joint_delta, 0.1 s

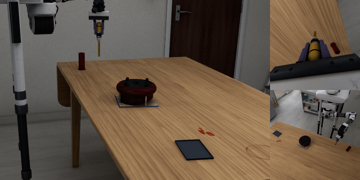R joints -97 101 76 115 74 97 87, 578 261 1027, 1 0 -100, -96 29 -1, 29. Torso joints 637. Base. Camera 74 -1849 1347, 31 90 -29, 95 -32 3

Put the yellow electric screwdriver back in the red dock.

R464490499456515515581487 B500500500
